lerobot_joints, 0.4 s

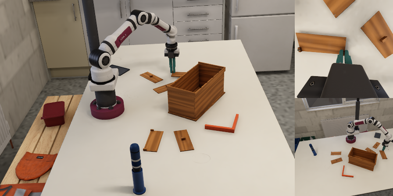R joints -50 60 68 -17 61 133, 333 393 23, 0 0 -100, -99 17 0, 5. Camera 363 -1603 975, -8 87 -49, 100 5 -8
{"j1.pos": -49.7, "j2.pos": 60.0, "j3.pos": 67.8, "j4.pos": -16.5, "j5.pos": 60.8, "j6.pos": 133.2, "grip.pos": 6}

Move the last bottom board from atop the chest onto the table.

{"j1.pos": -49.6, "j2.pos": 60.7, "j3.pos": 68.0, "j4.pos": -16.0, "j5.pos": 59.6, "j6.pos": 133.4, "grip.pos": 0}
